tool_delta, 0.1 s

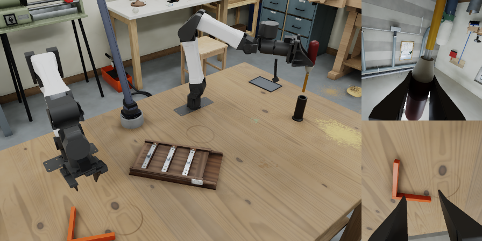R -294 666 631, 16 97 -20, 81 -1 59, 56. L 495 504 1096, 95 2 -32, 32 -2 95, 35. Camera 782, -1 58 82, 100 2 0

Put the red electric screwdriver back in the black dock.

L516521508493500499490
